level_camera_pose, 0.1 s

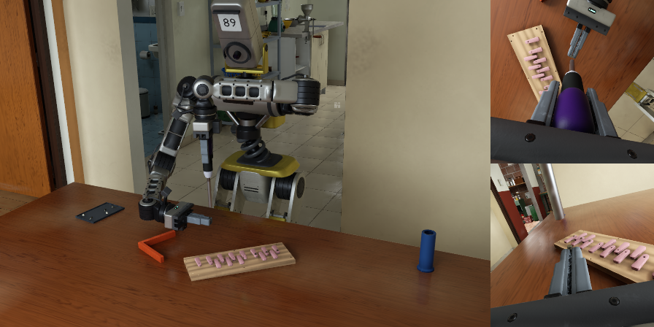R -133 741 1594, 93 5 -37, -37 0 -93, 2. L -123 530 1591, 1 100 0, 20 0 98, 34. Base. Camera 829, -1 33 94, 100 2 0
R467685648593505463463500407002 L469633648501600500520500598034 B500500500

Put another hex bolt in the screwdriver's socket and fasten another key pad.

R467685648593505463463500407004 L469633648501600500520500598024
